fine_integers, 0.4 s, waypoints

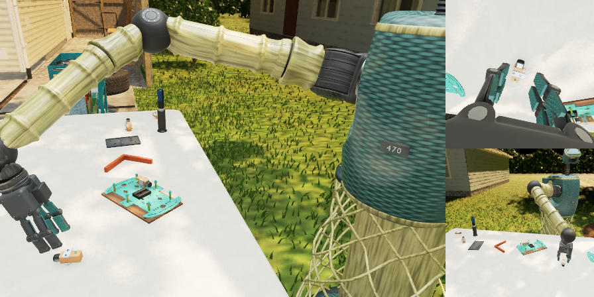R 768 -545 82, -27 22 -94, -65 -76 2, 50. Base. Camera 983 182 599, -68 -61 -40, -68 73 3
76828,-54493,8189,-28016,10449,5133,5034,0,0,0

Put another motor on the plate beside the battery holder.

75915,-53722,3731,-28014,10448,5133,5034,0,1,-2
